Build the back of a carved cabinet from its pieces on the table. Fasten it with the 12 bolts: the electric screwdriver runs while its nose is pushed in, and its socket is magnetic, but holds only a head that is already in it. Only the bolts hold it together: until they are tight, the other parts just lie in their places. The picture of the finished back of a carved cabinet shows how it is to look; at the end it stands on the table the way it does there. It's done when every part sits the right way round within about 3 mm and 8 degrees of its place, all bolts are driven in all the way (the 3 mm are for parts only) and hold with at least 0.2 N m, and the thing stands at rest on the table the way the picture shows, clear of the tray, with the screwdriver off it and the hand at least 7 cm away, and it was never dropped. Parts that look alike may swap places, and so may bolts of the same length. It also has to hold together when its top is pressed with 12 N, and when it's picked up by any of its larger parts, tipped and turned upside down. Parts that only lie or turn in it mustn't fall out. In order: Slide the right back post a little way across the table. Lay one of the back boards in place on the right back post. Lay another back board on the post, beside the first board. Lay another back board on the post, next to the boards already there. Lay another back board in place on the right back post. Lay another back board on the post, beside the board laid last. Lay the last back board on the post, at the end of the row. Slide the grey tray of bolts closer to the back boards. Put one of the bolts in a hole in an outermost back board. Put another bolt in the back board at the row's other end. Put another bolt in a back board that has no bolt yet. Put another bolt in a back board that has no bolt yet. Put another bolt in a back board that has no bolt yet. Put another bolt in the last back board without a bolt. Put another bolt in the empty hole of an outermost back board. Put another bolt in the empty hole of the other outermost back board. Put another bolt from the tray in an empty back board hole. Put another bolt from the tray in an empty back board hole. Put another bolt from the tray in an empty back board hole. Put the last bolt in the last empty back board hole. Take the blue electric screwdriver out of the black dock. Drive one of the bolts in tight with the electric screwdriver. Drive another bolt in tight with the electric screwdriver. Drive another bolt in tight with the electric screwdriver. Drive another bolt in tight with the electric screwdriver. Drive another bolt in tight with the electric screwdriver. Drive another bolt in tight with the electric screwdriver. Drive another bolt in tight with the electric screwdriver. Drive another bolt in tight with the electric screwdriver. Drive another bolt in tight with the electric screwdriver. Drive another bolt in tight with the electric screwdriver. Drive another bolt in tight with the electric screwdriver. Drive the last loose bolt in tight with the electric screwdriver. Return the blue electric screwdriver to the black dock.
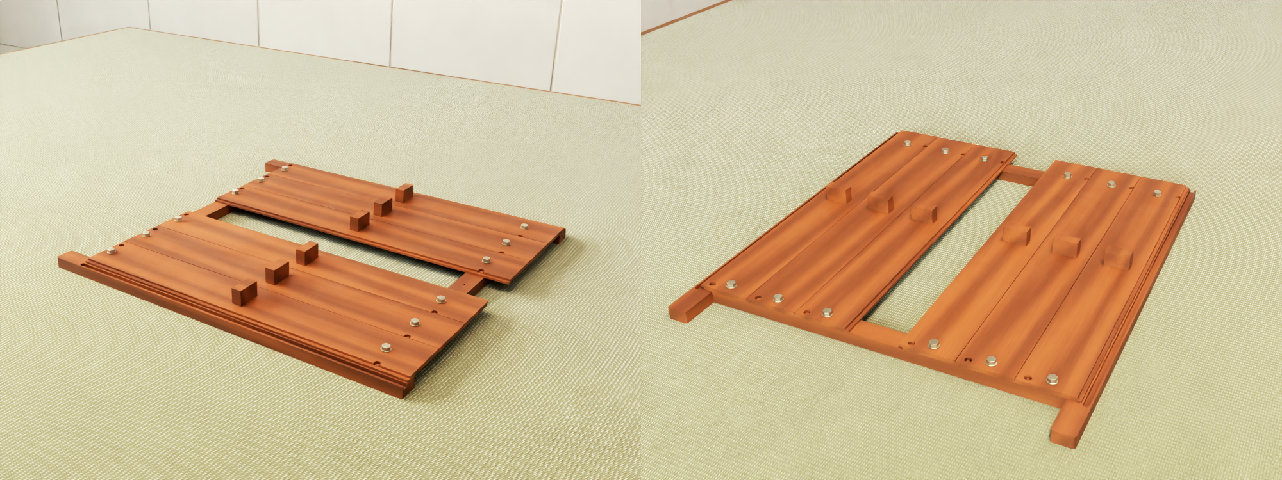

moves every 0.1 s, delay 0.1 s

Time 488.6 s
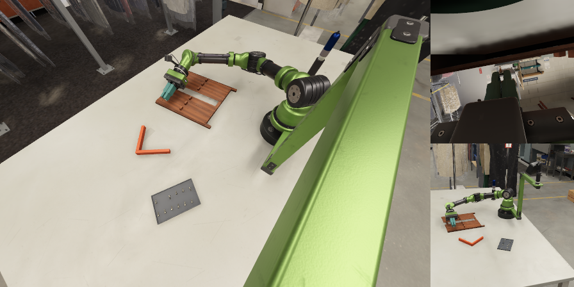C561 R442622375451534420585499447006e548599408

R494501503
R494501504
R494501504
R495502503
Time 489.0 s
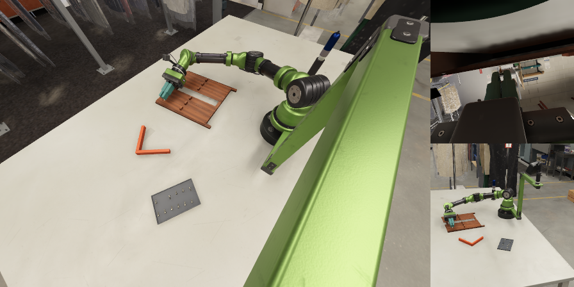C561 R440622376451534420585499447006e545598407

R495502503
R494502503
R495502503
R496502503
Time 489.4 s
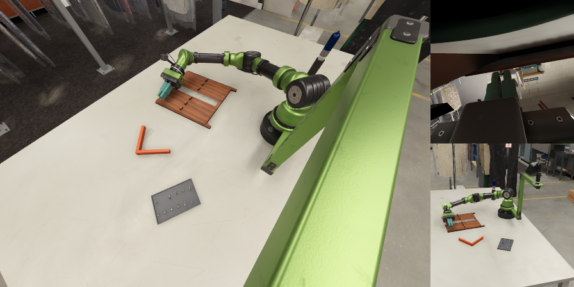C561 R438623377451534420585499447006e542598406

R498502502
R499502501
R500503500
hold
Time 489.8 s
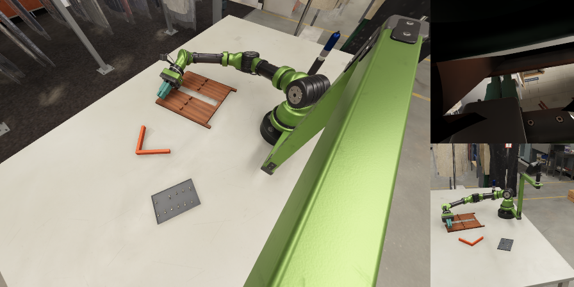C561 R436623378451534420585499447006e540598406

R500502500
R500502500
R500503500
hold
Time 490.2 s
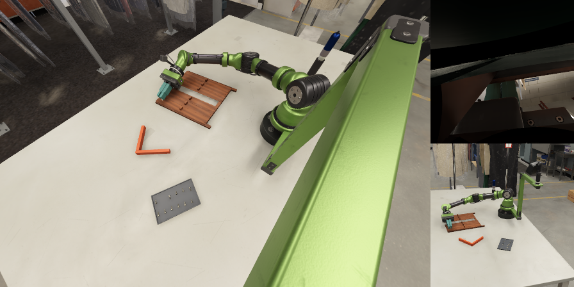C561 R436624378451534420585499447006e540598406

hold
hold
R500500500
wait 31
R500500500500500500514
R500500500500500500504
hold
